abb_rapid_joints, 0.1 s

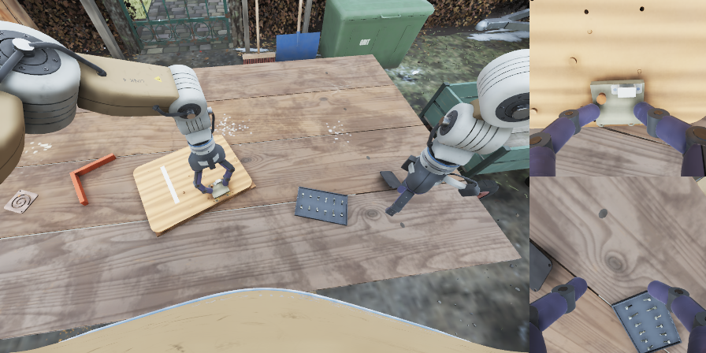R joints 108 46 -125 117 -64 1 17, 339 -321 115, -1 0 -100, -77 64 1, 57, tips 0 -37 146, 0 36 146. L joints 92 3 -129 65 -53 25 -82, 421 136 41, -15 -7 -99, 51 -86 -1, 31, tips 0 23 145, 0 -25 146. Torso joints 505. Base. Head 0 57. Camera 92 -2 601, 54 0 -84, 0 -100 0
T_ROB_R: MoveAbsJ [108.3,46.3,-125.0,116.9,-64.5,0.7,16.8], vmax, fine, tool0;
T_ROB_R: g_MoveTo 57.2;
T_ROB_R: Set_thumb [0.0,-37.4,145.9];
T_ROB_R: Set_index [0.0,36.4,146.2];
T_ROB_L: MoveAbsJ [92.1,2.8,-128.8,65.3,-53.4,25.3,-82.0], vmax, fine, tool0;
T_ROB_L: g_MoveTo 31.2;
T_ROB_L: Set_thumb [0.0,23.1,144.8];
T_ROB_L: Set_index [0.0,-24.7,146.0];
Set_torso [505.2];
Set_base [0.0,0.0,0.0];
Set_head [-0.1,57.0];

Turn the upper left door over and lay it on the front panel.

T_ROB_R: g_MoveTo 57.7;
T_ROB_R: Set_thumb [0.0,-37.2,145.9];
T_ROB_R: Set_index [0.0,36.7,146.3];
T_ROB_L: MoveAbsJ [91.8,2.5,-129.0,64.5,-53.2,25.6,-82.4], vmax, fine, tool0;
T_ROB_L: g_MoveTo 16.4;
T_ROB_L: Set_thumb [0.0,3.1,136.8];
T_ROB_L: Set_index [0.0,7.0,132.0];
